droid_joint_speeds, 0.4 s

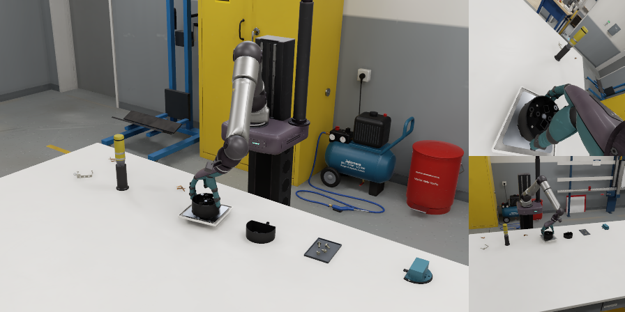R joints -30 50 -1 81 -33 72 135, 542 148 72, 0 0 -100, 1 -100 0, 88, tips 15 -7 124, 24 95 126, 7 96 126, -10 43 56, -22 42 51. Torso joints 629. Base. Camera 1757 1144 880, -75 -54 -38, -59 81 1

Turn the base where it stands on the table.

[0.00, 0.01, 0.00, -0.01, 0.01, 0.01, 0.01, 0.24, -0.001, -0.002, 0.000, 0.000, 0.000, 0.000, 0.000, 0.000, 0.000, 0.000, 0.000, 0.000, 0.000, 0.000, 0.000, 0.000, 0.000, 0.000, 0.000]
